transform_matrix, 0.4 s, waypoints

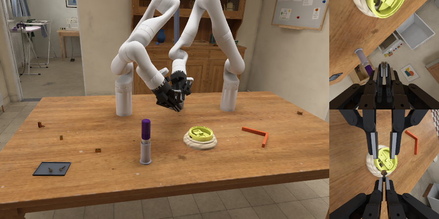R 435 -115 189, -8 63 -77, 45 71 54, 4. L 367 -84 203, 86 -17 -48, 44 71 54, 19. Camera 1357 -371 578, -90 20 -39, 20 98 4
right matrix: -0.891 0.446 -0.081 0.435 0.300 0.714 0.633 -0.115 0.340 0.540 -0.770 0.189; gripper: 0.004
left matrix: -0.252 0.445 0.860 0.367 0.680 0.713 -0.170 -0.084 -0.688 0.542 -0.482 0.203; gripper: 0.019

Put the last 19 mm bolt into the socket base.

right matrix: -0.891 0.446 -0.081 0.436 0.299 0.714 0.632 -0.115 0.340 0.539 -0.770 0.189; gripper: 0.000
left matrix: -0.243 0.445 0.862 0.394 0.672 0.718 -0.181 -0.089 -0.700 0.535 -0.473 0.189
